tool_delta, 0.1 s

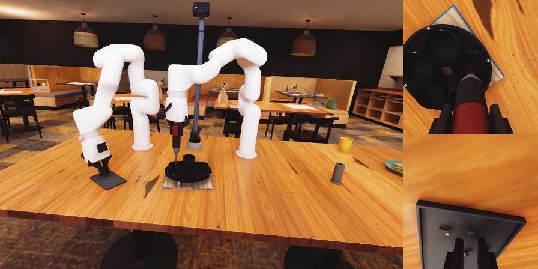R -426 450 830, 32 94 -14, 42 -1 91, 14. L -103 266 882, -1 100 0, -82 -1 57, 37. Camera 488, 1 30 95, 100 -4 0

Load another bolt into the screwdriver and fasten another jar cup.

R501500503 L498499506501499500463
